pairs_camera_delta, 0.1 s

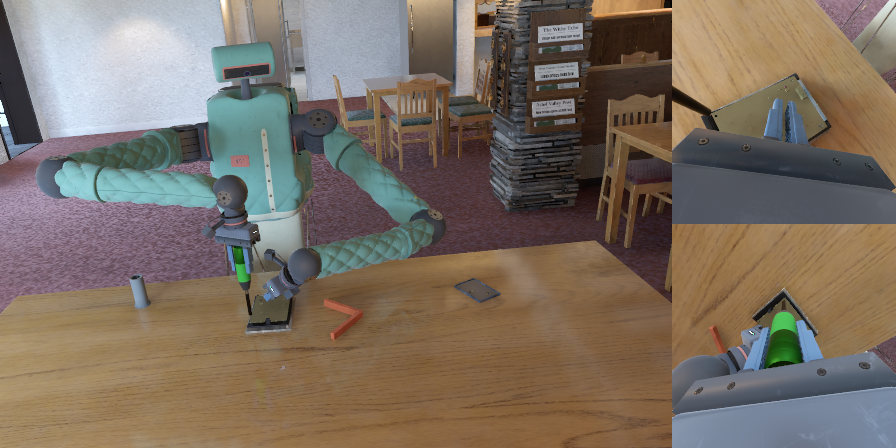R -246 113 1434, 8 92 38, -89 -10 44, 35. L -189 205 1560, -52 47 71, 65 -33 69, 6. Base. Camera 828, -8 -92 -38

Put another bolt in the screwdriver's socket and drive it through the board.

R: position x=+0 y=+1 z=+1 grip=-34 | L: grip=+2 | base forward=+0 left=+0 turn_left=+0.0
